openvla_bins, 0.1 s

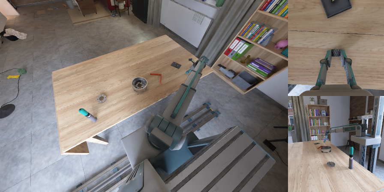R 516 -282 1126, -20 25 95, 81 -49 30, 26. Base. Camera 844, 0 -52 -85

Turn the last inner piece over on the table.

128 128 128 115 135 124 40 128 128 128
